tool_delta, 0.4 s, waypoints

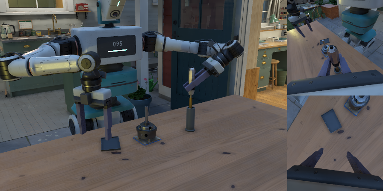R -178 418 886, 1 100 0, 89 0 -46, 100. L 190 332 1168, -77 64 -3, -4 0 100, 30. Base. Camera 540, 0 30 95, 100 1 0

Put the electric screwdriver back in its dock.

R500500500500500500500 L467499527500500500470 B500500500
